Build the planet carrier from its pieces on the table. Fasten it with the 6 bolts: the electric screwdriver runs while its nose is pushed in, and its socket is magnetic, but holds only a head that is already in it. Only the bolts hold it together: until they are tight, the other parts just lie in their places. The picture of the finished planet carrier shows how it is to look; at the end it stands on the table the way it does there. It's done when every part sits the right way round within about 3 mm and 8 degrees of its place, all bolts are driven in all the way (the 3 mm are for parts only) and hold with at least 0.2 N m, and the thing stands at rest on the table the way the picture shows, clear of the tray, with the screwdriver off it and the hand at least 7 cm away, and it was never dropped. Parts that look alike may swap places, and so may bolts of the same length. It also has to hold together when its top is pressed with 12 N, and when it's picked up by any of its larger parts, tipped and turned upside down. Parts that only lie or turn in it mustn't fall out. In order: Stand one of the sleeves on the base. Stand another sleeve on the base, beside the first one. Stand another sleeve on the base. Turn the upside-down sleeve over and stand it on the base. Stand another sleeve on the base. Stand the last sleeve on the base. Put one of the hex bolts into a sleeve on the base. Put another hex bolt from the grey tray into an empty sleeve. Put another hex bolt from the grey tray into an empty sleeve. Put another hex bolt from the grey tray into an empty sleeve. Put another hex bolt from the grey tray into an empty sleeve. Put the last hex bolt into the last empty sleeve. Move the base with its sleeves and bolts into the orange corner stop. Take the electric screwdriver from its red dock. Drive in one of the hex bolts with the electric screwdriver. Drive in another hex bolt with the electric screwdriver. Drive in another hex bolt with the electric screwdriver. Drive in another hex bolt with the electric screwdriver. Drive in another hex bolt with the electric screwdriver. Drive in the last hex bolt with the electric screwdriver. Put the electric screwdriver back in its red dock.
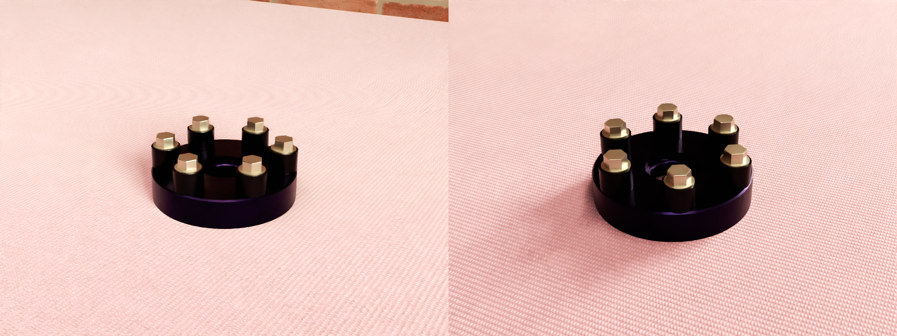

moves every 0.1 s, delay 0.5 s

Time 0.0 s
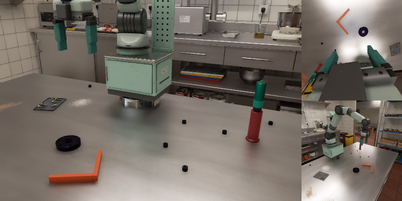C522 R449537435500600500409500542094e467450509

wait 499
R503497499
R509491498
R521492495
R536500491
R546510488500500500460
R550517488500500500460
R550522488500500500460
R548524489500500500460
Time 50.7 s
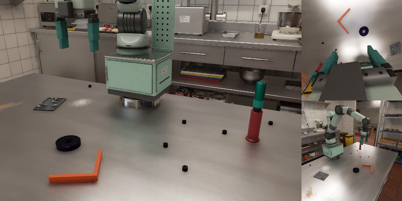C522 R451534434500600500409500542094e468450509

R547527489500500500460
R545529489500500500467
R544533489
R543536489
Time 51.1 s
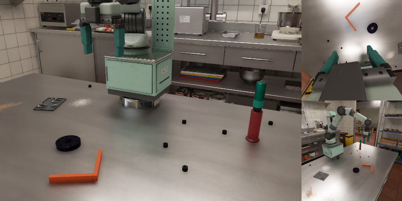C522 R470539429500600501409500542084e474451506

R541538490
R540540491
R538542491
R534543491
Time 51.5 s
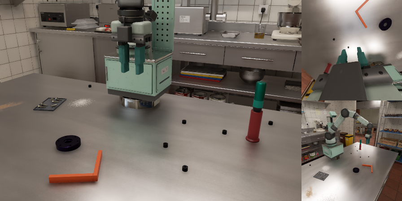C522 R490551425500600501409499542029e482456499

R530545492
R528547493
R524549494
R520552494
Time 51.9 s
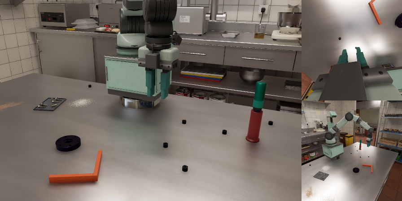C522 R507567421500600501409499542029e491466490

R514550495
R511549497
R506541498
R502531499
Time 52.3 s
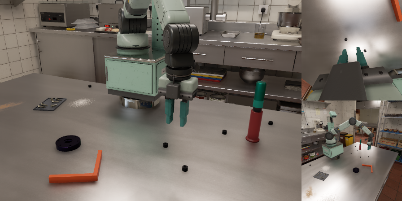C522 R519587418500600501409499543029e499479482

R500520499
hold
hold
hold
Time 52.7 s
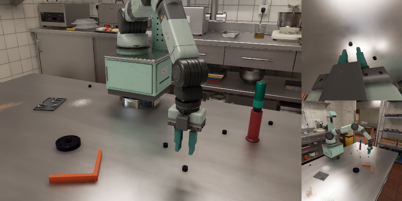C522 R525607416500600501409499543029e505495476

hold
hold
hold
hold
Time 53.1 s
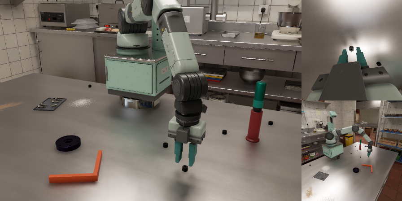C522 R525614416500600501409499543029e506502474

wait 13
R500500500500500500494
R501503500
R501506500
R501509500
R501510500
R501509500
R500508500
R499506500
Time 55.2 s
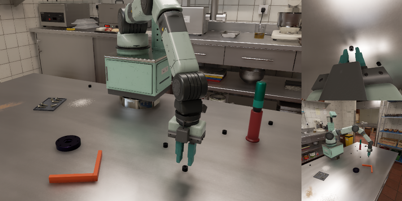C522 R525615416500600501409499543023e506503474

R500504500
R500502500
R500502500
R500501500
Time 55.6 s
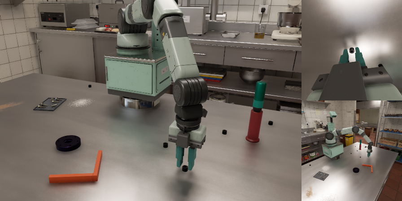C522 R526618416500600501409499542023e506506473

R500500500500500500476
hold
hold
hold
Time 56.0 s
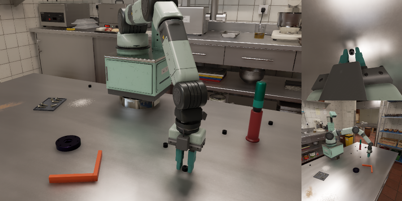C522 R525620416500600501409499542023e506507473

hold
hold
hold
hold
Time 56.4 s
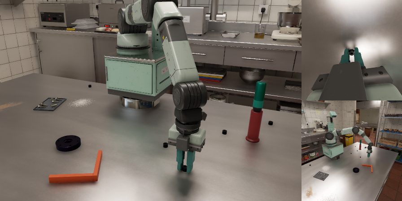C522 R525621416500600501409499542016e506507473

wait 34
R500499500
R498491501
R494481503500501500500
R482475506
R468474510500502500500
R457477512500502500500
R454482513500502500500
R451486514
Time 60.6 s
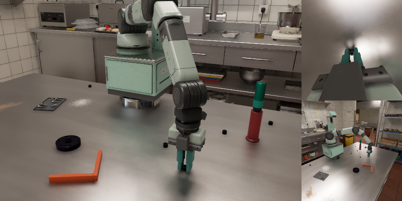C522 R525619416500600501409499542015e506506473

R450489515501501500500
R450491515501502500500
R451493515
R449495516
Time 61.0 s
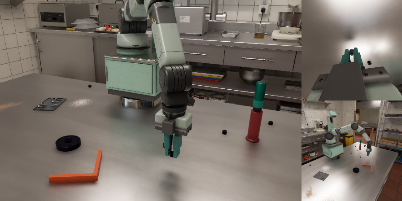C522 R514609419500600500411500545015e499493475

R449496516500501500500
R449497516
R449499516500501500500
R449501516500502500500
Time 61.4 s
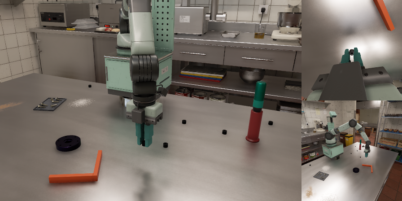C522 R493604425500600500412500547015e486483478

R450502514
R448504515501501501500
R451506515501501501500
R455509514500502500500
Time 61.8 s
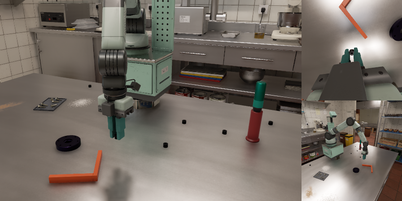C522 R471602432500600500412500548015e473478481

R462512511500502500500
R472514508500502500500
R484514505
R492510502
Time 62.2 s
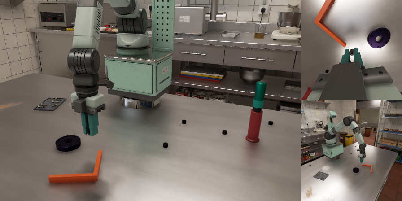C522 R450603438500600501413500549015e459477484

hold
hold
hold
R500500500
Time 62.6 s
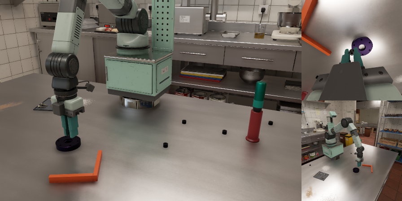C522 R434608443501600501414500552015e448481485

hold
hold
hold
hold
hold
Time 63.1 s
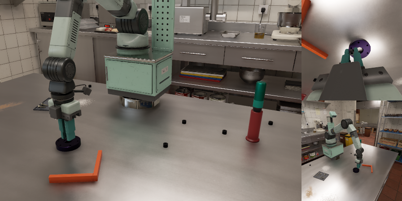C522 R432610444500600501415500552015e446483484

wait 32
R500501500
R501504500
R502507500
R502510500
R501510500
R501509500
R500506500
R500505501
R500503501
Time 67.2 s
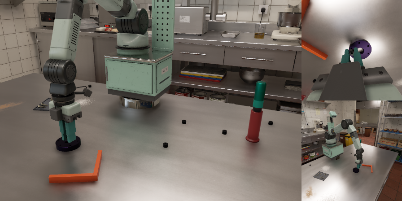C522 R432612444500600501415500552015e446484484

R500502500
R500501500500501500515
hold
hold
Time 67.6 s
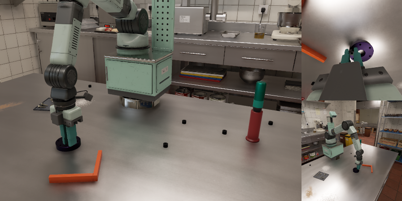C522 R432616444500600501415500552015e446487482

hold
hold
hold
R500497500
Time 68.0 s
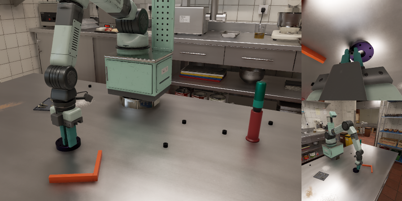C522 R432616444500600501415500553015e446487482

R500492500
R500488500
R500486500
R500488499
R500494500
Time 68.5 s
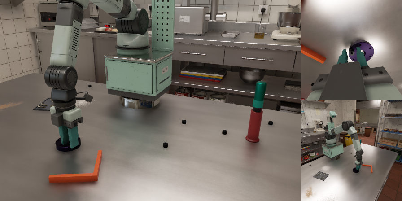C522 R432617444500600501415500553030e446487482

R500498500
hold
hold
hold
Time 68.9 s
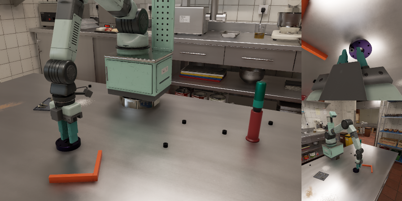C522 R432611444500600501415500553030e446484484

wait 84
R503496500500499500500
R509488500
R520483501500498500500
R535484502500498500500
R546488502500498500500
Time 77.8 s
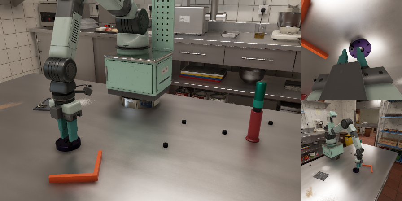C522 R432611444500600501415500553030e447483484

R553491503500498500500
R553495504500498500500
R555498504
R554500504500499500500
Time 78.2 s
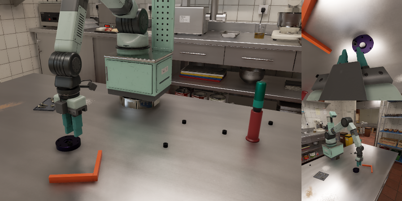C522 R438606444500600501414500551030e450479485

R554501503500499500500
R555503503500498500500
R555505504
R554507504500498499500
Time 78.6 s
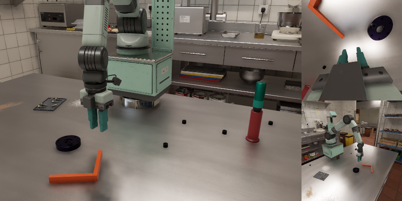C522 R460602445500600500413500549030e464473485

R552509503
R550513503500498500500
R544516503500498500500
R534518502500498500500
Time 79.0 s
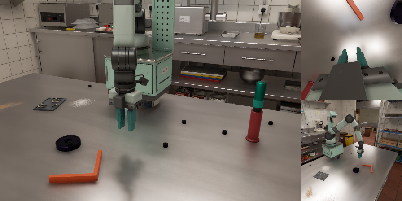C522 R483603447500600500412499547030e480472484

R523518501
R511514501500499500500
R504507500
hold
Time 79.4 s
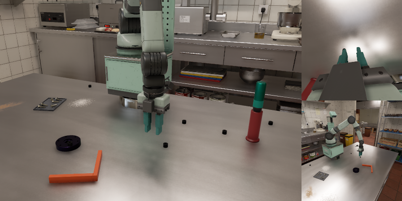C522 R504608449500600500410499545030e495475484

hold
hold
hold
hold
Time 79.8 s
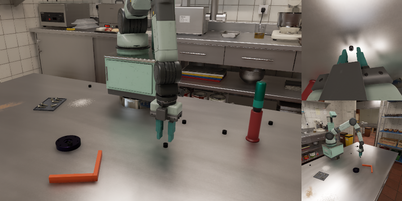C522 R512614449499600501410499543030e504481482

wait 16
R500502500500500500494
R500505500
R501508500
R501510500
R500510501
R500508501
R500506500
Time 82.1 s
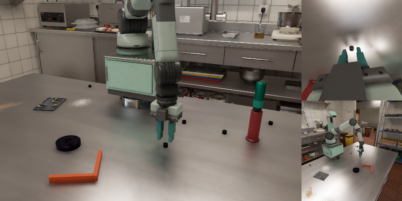C522 R513615449500600500410500543030e504482482

R500504499
R500503499
hold
hold
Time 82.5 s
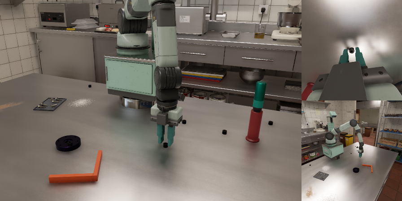C522 R513619449500600501410499543024e504485480

R500500500500499500476
hold
hold
hold
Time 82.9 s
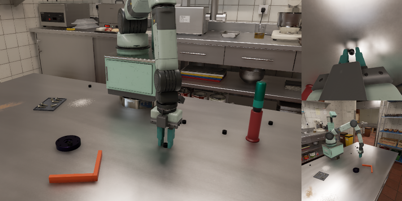C522 R513620449500600500410500543024e505487480

hold
hold
hold
hold
